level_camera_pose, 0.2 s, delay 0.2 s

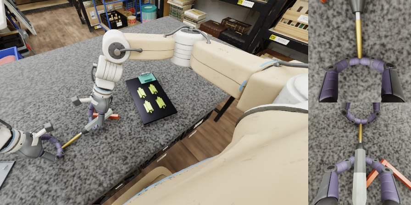R -231 442 239, -42 85 -31, -60 -1 80, 20, tips 0 -18 145, 0 19 145. L -340 487 158, 22 96 19, 61 1 -80, 0, tips 0 7 129, 0 -6 130. Base. Head -37 52. Camera 486, 0 79 61, 100 0 0
R442610310458585469440499580020t500500500i500500500 L415622290522596519561501420000t500500500i500500500 B500500500 E500500

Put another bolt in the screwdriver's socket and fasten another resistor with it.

R444610311457585469440499580005t500533482i500455470 L416622290523596519560501420000t500498500i500506497
